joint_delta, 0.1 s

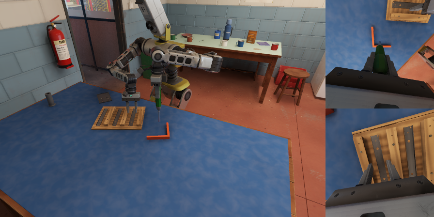R joints 66 2 -80 88 -124 85 38, 420 106 62, 19 18 -97, 70 -72 0, 39. L joints 118 68 -100 105 -76 102 -19, 401 339 267, 0 0 -100, -83 -56 0, 28. Torso joints 361. Base. Camera 977 959 734, -59 -60 -55, -71 70 -1

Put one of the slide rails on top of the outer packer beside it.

R484500488482492476486496 L501500501500500501500472
